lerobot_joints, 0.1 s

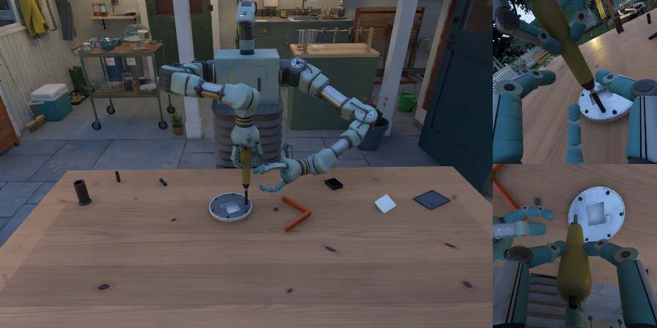R joints 103 10 -101 79 -107 102 -38, 534 -8 952, -2 0 -100, -29 -96 0, 22, tips 0 -19 145, 15 11 144, -18 7 145. L joints 63 47 -94 99 -140 -27 -51, 528 44 894, 35 -94 0, -94 -35 0, 58, tips 0 38 147, 31 -19 146, -31 -19 146. Torso joints 306. Base. Camera 1535 0 1545, -86 -1 -51, 0 100 -1
{"right_j1.pos": 103.5, "right_j2.pos": 10.4, "right_j3.pos": -100.7, "right_j4.pos": 79.0, "right_j5.pos": -106.6, "right_j6.pos": 102.5, "right_j7.pos": -38.4, "right_grip.pos": 16, "right_thumb_x.pos": 0.0, "right_thumb_y.pos": -19.0, "right_thumb_z.pos": 144.8, "right_index_x.pos": 15.3, "right_index_y.pos": 10.8, "right_index_z.pos": 144.0, "right_middle_x.pos": -18.0, "right_middle_y.pos": 7.2, "right_middle_z.pos": 145.2, "left_j1.pos": 62.8, "left_j2.pos": 47.3, "left_j3.pos": -94.2, "left_j4.pos": 99.2, "left_j5.pos": -140.3, "left_j6.pos": -27.5, "left_j7.pos": -51.3, "left_grip.pos": 41, "left_thumb_x.pos": 0.0, "left_thumb_y.pos": 38.3, "left_thumb_z.pos": 146.7, "left_index_x.pos": 31.2, "left_index_y.pos": -18.5, "left_index_z.pos": 146.2, "left_middle_x.pos": -31.2, "left_middle_y.pos": -19.0, "left_middle_z.pos": 146.3, "t1.pos": 306.0, "forward.pos": 0.0, "left.pos": 0.0, "turn_left.pos": 0.0}

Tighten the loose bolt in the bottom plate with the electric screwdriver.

{"right_j1.pos": 103.7, "right_j2.pos": 10.4, "right_j3.pos": -100.8, "right_j4.pos": 79.0, "right_j5.pos": -106.5, "right_j6.pos": 102.4, "right_j7.pos": -39.9, "right_grip.pos": 5, "right_thumb_x.pos": 2.0, "right_thumb_y.pos": 9.5, "right_thumb_z.pos": 126.8, "right_index_x.pos": -13.9, "right_index_y.pos": -13.1, "right_index_z.pos": 119.0, "right_middle_x.pos": 9.4, "right_middle_y.pos": -7.6, "right_middle_z.pos": 127.1, "left_j1.pos": 63.0, "left_j2.pos": 48.1, "left_j3.pos": -94.6, "left_j4.pos": 99.6, "left_j5.pos": -140.4, "left_j6.pos": -28.3, "left_j7.pos": -50.9, "left_grip.pos": 40, "left_thumb_x.pos": 0.0, "left_thumb_y.pos": 36.7, "left_thumb_z.pos": 146.7, "left_index_x.pos": 31.4, "left_index_y.pos": -18.6, "left_index_z.pos": 146.2, "left_middle_x.pos": -31.5, "left_middle_y.pos": -18.7, "left_middle_z.pos": 146.1, "t1.pos": 306.1, "forward.pos": 0.0, "left.pos": 0.0, "turn_left.pos": 0.0}
